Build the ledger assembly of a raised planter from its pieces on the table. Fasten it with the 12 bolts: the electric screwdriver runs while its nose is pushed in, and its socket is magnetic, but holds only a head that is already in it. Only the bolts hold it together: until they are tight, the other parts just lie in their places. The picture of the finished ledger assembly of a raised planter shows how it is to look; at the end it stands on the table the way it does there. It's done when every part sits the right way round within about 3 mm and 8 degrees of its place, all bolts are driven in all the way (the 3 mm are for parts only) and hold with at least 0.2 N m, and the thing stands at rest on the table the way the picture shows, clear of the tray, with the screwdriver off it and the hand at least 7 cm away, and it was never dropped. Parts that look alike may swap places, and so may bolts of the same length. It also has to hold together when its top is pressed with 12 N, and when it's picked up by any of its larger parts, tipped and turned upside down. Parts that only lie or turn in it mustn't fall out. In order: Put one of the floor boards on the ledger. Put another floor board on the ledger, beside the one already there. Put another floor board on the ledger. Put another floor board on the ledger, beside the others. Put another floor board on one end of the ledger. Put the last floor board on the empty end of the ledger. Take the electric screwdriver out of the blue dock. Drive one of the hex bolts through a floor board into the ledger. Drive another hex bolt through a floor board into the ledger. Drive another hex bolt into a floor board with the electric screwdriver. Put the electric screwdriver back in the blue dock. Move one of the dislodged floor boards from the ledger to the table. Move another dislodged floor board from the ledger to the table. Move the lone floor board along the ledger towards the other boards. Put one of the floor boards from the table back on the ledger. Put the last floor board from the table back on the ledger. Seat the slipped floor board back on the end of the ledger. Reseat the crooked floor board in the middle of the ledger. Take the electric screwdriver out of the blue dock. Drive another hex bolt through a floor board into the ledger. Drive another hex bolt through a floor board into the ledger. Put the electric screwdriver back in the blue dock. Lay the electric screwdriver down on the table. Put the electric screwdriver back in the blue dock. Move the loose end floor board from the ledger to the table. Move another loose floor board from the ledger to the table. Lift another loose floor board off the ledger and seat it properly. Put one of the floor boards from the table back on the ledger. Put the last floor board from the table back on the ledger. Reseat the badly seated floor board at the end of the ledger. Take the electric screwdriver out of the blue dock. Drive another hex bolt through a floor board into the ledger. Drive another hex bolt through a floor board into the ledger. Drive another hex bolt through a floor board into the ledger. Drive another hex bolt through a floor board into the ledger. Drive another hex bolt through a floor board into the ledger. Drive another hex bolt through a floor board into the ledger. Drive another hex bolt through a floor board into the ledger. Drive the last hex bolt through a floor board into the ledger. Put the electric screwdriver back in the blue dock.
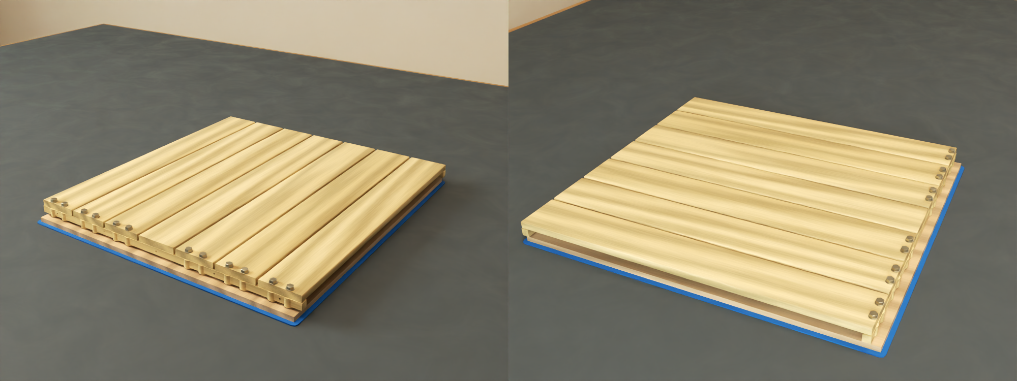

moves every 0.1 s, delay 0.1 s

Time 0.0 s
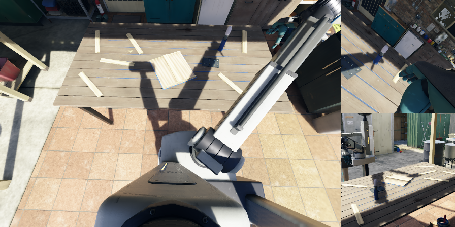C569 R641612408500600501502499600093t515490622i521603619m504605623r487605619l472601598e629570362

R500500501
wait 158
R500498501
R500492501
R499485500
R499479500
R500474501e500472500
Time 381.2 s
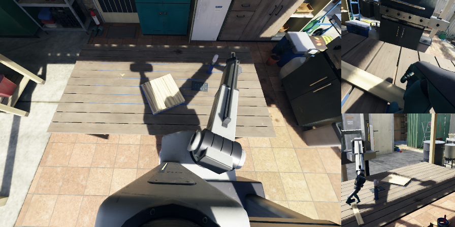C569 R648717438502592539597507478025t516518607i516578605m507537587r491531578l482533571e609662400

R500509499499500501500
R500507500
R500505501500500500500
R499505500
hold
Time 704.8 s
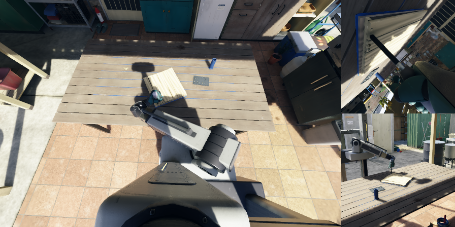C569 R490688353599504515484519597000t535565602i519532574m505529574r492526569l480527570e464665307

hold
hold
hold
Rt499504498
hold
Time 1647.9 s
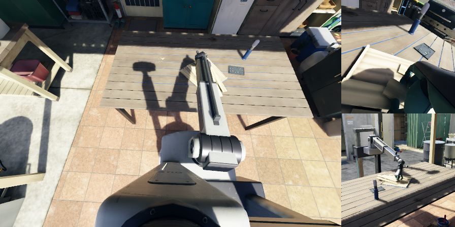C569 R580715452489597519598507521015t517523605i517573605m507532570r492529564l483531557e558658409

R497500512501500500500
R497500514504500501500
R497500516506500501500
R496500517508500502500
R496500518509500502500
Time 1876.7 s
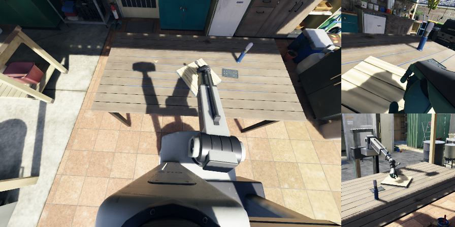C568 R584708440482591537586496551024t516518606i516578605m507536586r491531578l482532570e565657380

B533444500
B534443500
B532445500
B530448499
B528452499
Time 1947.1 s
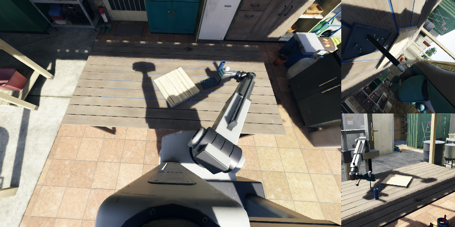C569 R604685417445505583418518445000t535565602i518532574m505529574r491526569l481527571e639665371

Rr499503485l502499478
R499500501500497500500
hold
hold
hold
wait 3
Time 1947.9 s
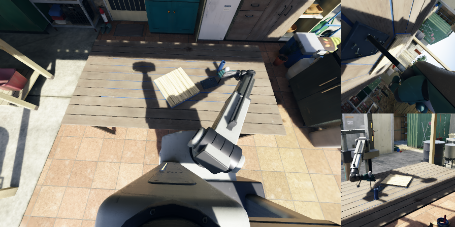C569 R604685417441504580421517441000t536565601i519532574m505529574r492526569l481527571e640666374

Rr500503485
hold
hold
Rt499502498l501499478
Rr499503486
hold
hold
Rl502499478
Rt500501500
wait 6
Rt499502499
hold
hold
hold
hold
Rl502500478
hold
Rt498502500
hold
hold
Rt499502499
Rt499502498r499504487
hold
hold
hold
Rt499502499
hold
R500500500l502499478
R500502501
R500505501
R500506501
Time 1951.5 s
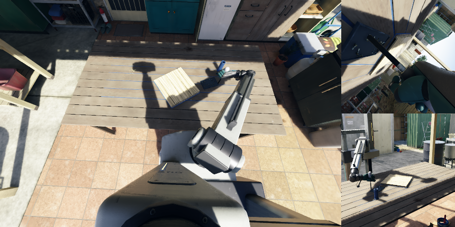C569 R604686417440504580421517441000t535565602i519532574m505529574r492526569l481527571e640667375

R500505502
R500505502
R500506501l501499478
R500506501
R499504500
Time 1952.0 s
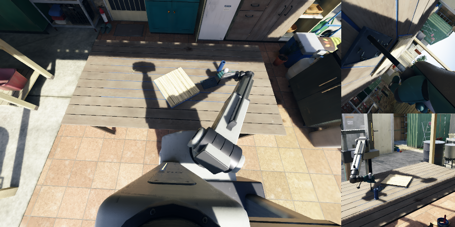C569 R604690417440504580421517441000t535565602i519532574m505529574r492526569l481527571e640670375

R499503500
R499502500
R500502500l502499477
R500502500
hold
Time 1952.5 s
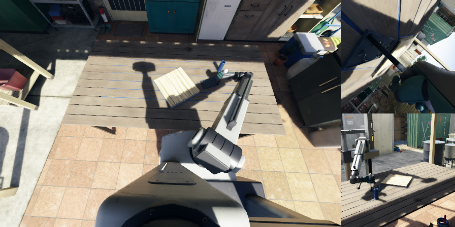C569 R603691417440505580421517441000t535565602i519532574m505529574r492526569l481527571e640671375

R500501501r498503486
R500502501
R500500500
Rr499503486
hold
hold
R500500501r500503486
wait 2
R501499501
R503498502
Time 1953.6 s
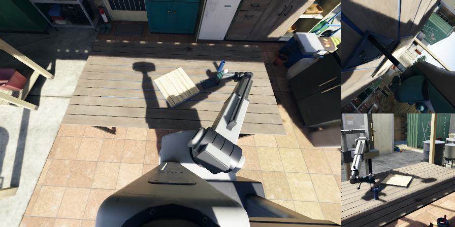C569 R604691417441505580421517441000t535565602i519532574m505529574r492526569l481527571e640671375

R505497503
R506498503
R506499504
R506500506t499501500
R507500507t499500500
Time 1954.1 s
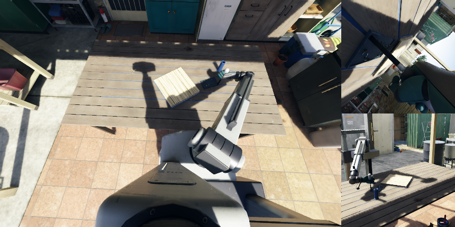C569 R606690419441504580421516441000t535565601i519532574m505529574r492526569l481527571e643671377

R507500507
R508500508l503500477
R508500509r499503486
R508500508
R507500508
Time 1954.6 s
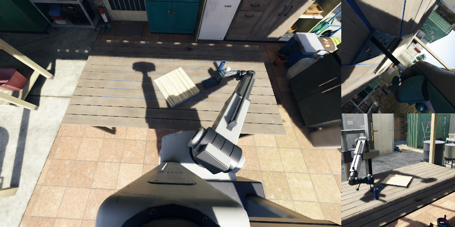C569 R609691422441504581421515441000t535565602i519532574m505529574r492526569l481527571e646672380

R507500508l502499477
R507499508
R506499506
Ri501499499
R501499501
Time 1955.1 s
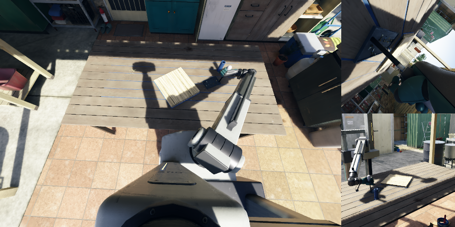C569 R612690425441504581421515441000t535565602i519532574m505529574r491526569l480527571e649672383

R498499499
R496497498
R496492499
R497487500r500503485
R499485500l502500478
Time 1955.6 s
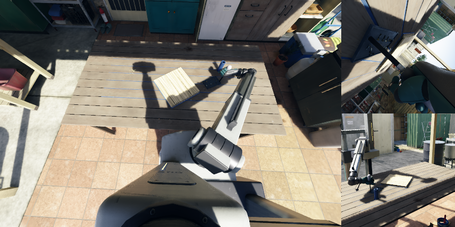C569 R611688425441504581421517441000t535564602i519532574m505529574r491526569l480527571e647668382

R500486500
R500492500
R500497500
hold
hold
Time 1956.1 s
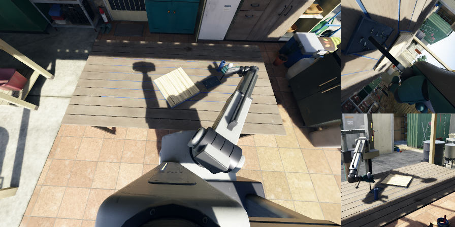C569 R611684425441504580421517441000t535564602i519532574m505529574r492526569l480527571e647665382

hold
hold
Rr500503485
Rl503500477
hold
hold
hold
hold
Rl502499478
hold
hold
hold
hold
hold
hold
Rr499503485
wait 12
Rr500503485
hold
hold
hold
Rr500503484
hold
hold
hold
hold
hold
hold
hold
hold
hold
Rr499503484
hold
hold
hold
hold
hold
hold
hold
hold
hold
hold
R500497500
R500489500
R500485500
R500490500
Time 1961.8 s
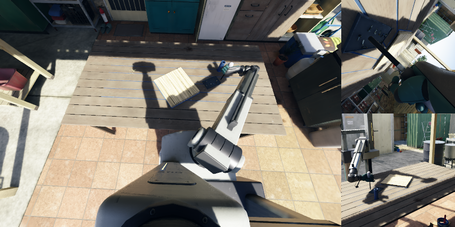C569 R611680424441505580421517441000t535564602i519532574m505529574r492526569l481527571e647662382

R500496501
hold
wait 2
R499500500
R498500500r500503484 B500499500
R497499500 B500497500
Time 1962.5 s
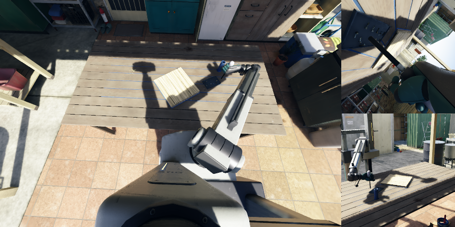C569 R611679425441504580421517441000t535564602i519532574m505529574r492526569l481527571e647661382

R497499500 B500496500
R496500500 B500496500
R494500501 B500495500
R493499501 B500494500
R493499500 B500493500
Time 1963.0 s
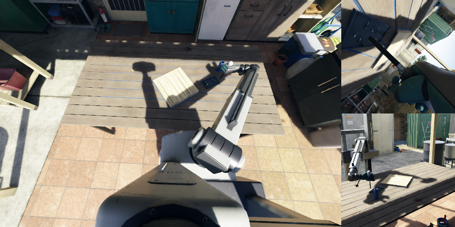C569 R607682424440504580422517440000t535564602i519532574m505529574r492526569l481527571e644664382

R492500500 B501492500
R491500500 B501491500
R491500501 B500490500
R490499500 B500490500
R489499500 B500489500
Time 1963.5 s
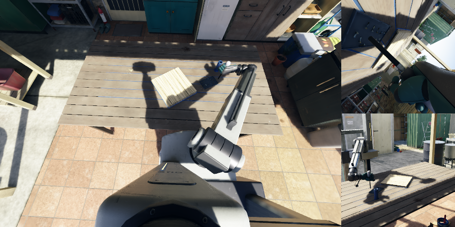C569 R598683424440504580421517441000t535564602i519532574m505529574r492526569l481527571e635665381

R487500501r500503485 B501488500
R487500500 B501487500
R487500500 B500487500
R486499500 B500487500
R485499500 B501486500
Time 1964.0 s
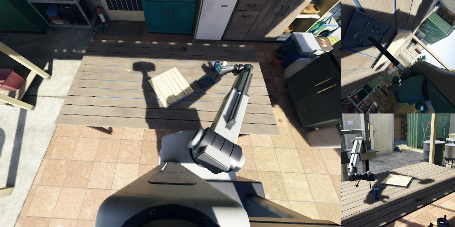C568 R590679431440504580422517440000t535564602i519532574m505529574r492526569l481527571e628661388

R485500501 B501485501
R485500501r499503485 B500485501
R484500500 B500484500
R483499499 B501483500
R484500500 B501484500
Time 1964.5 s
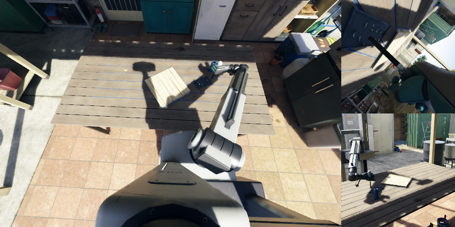C568 R578676432440504580422517440000t535564602i519532574m505529574r492526569l481527571e617657388

R483500501 B501484500
R483499500 B500483500
R483499500 B500483500
R483500500 B501483500
R483500500 B501483500
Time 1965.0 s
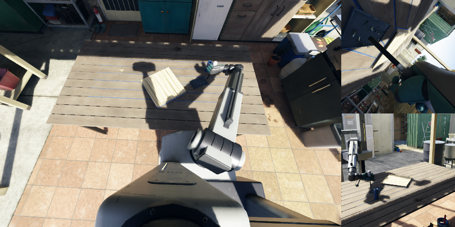C568 R573679431441504581421517442000t535564602i519532574m505529574r492526569l481527571e612660386

R482500500 B501482500
R483499500 B501482500
R483499501 B500483500
R482499500l502500479 B500483500
R483499499 B501483500
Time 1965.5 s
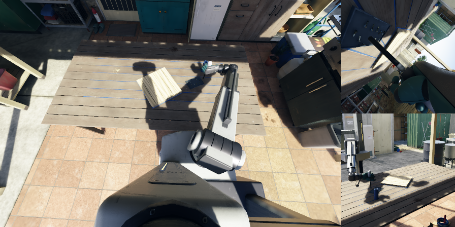C568 R561680433441505580421517441000t535564602i519532574m505529574r492526569l481527571e602661388

R484500501 B501483501
R484500501 B500484501
R484500500 B500484500
R484500499r500503484 B501484500
R485500500 B501485500
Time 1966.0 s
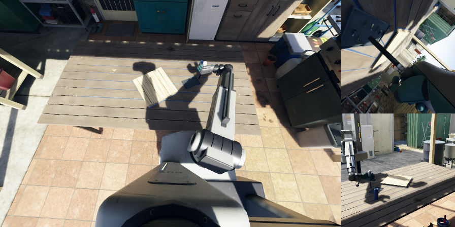C569 R554683428441504580421517441000t535564602i519532574m505529574r492526569l481527571e596664383

R485500501 B501485500
R486499500 B500486500
R487499500 B500486500
R487499500 B500487500
R488500500 B501488500
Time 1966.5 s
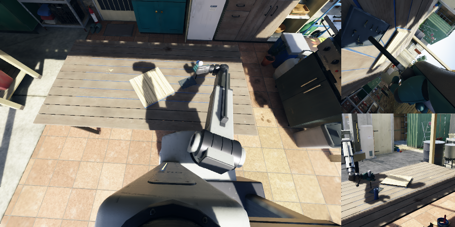C568 R546675432440504580421517441000t535564602i519532574m505529574r492526569l481527571e589656387

R488500500 B501488500
R489500501 B500489500
R490500500 B500489500
R490499499 B501490500
R492500500 B501491500
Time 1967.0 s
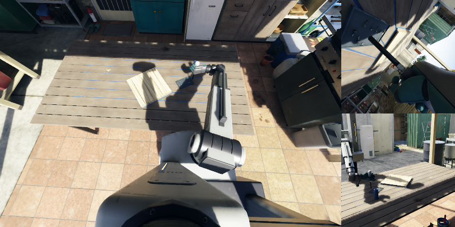C569 R545678432441504580421517441000t535564602i519532574m505529574r492526569l481527571e588658386

R493500501 B500493500
R493499501 B500493500
R494499500 B500494500
R496500500 B500495500
R496500500 B500496500
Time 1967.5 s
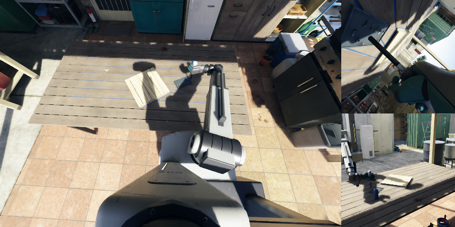C569 R538677428440504580421517441000t535564602i519532574m505529574r492526569l481527571e583657382

R496499500 B500496500
Rr499503484
R499500501
R499500501 B500499500
hold
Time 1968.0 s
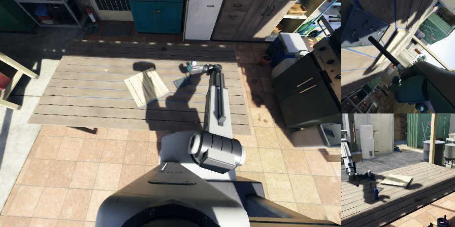C569 R535680422440505580422517441000t535564602i519532574m505529574r491526569l481527571e580660376

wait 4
Rl502500478
hold
hold
hold
R500500500500500500500
hold
hold
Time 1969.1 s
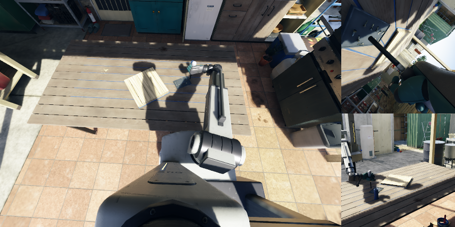C569 R535680422440504580421517441000t535564602i519532574m505529574r491526569l481527571e580661375

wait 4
Rr500503485
hold
hold
R500499501500499499500
R495498500500495496500
R490496498500490492500
R487497497500486490500
R487498496500485489500
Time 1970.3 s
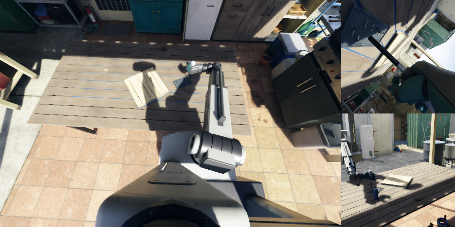C569 R532679421433508574429524433000t535564602i519532574m505529574r492526569l481527571e578656380

R487501495500485488500
R488502494500485488500
R490503494500485489500
R491503493500485489500
R491504492500485489500
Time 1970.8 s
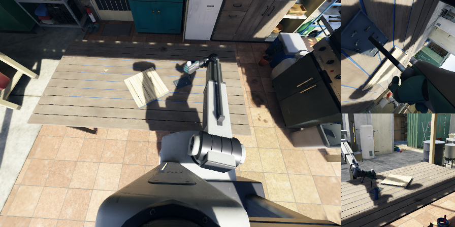C569 R525681417418523553457537418000t535564602i519532574m505529574r492526569l481527571e571649390

R491505491500485488500
R492505491500485488500
R492506491500484488500
R494507491500485489500
R495507491500485489500
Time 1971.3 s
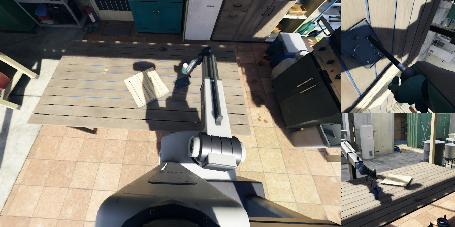C569 R520685410413540529491544411000t535564602i519532574m505529574r492526569l481527571e560644396

R496507490501485488500
R496508490501485488500
R498508489500485488500
R500509489500485488500
R502510489500485488500r499503484
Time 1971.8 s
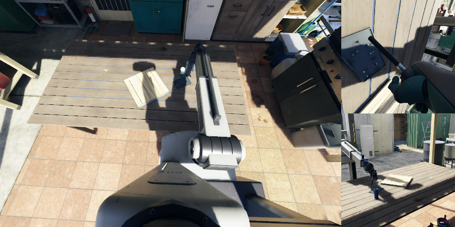C569 R518690404419558506525543413000t535564602i519532574m505529574r492526569l481527571e548641399

R503510489500485488500
R505509489501485488500
R506509488501484488500
R506510488500484488500
R506510490500485488500
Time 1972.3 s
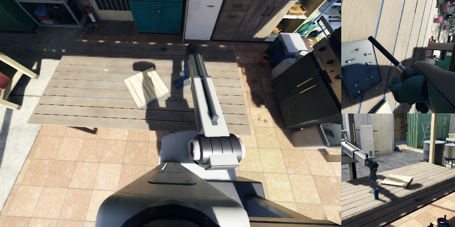C569 R521696397434574485557536426000t535564602i519532574m505529574r491526569l480527571e537642398

R507510490501485488500
R509509490501485488500
R510509490501485488500
R510509490501485489500
R511509491501486489500
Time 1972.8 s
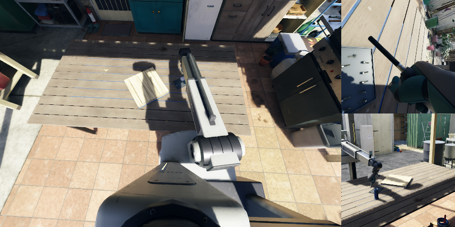C569 R526702391457586471581522446000t535564602i519532574m505529574r491526569l480527571e526646393

R511508494501487490500
R507505497501492494500
hold
R502500500500500499500
hold
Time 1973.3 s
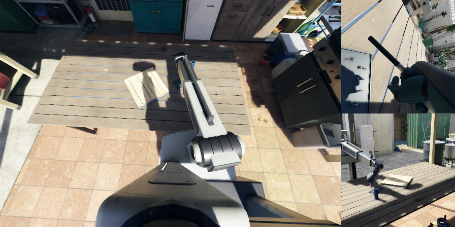C569 R530705388472590467590514459000t535564602i519532574m505529574r491526569l480527571e522648389

Rr500503484
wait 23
Rr499503485
hold
hold
hold
hold
hold
hold
Rr500503485
hold
hold
hold
hold
R501498500500499500500
R504491498500496500500
R508483495500491500500
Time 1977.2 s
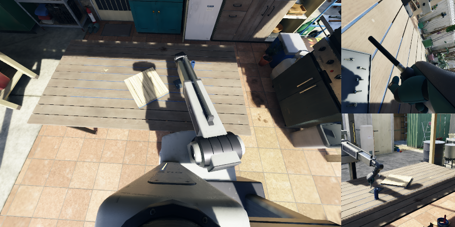C569 R531703387473590465592513463000t535564602i519532574m505529574r492526569l480527571e522647389

R513478493499486500500
R515476491498483500500
R515476493498482500500
R515476495498481499500
R516477496497481499500
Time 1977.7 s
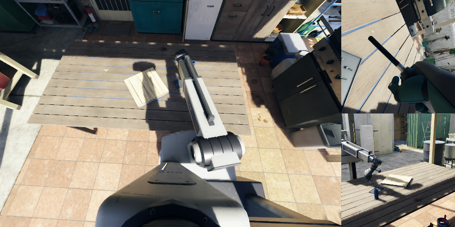C569 R540690383487588455599512495000t535564602i519532574m505529574r492526569l480527571e523637381

R516478496496482499500
R516478497495482498500
R517480499495482498500
R517482501494482498500
R516484502494482498500
